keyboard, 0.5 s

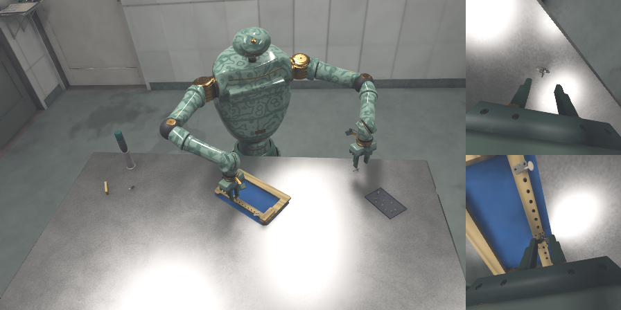R -125 1225 1102, 0 100 1, -68 1 -74, 24. L 459 1218 1243, 1 100 1, 92 -1 39, 46. Base. Camera 1282, -7 66 74, 99 11 0

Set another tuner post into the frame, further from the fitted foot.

R> f3 i1 x24
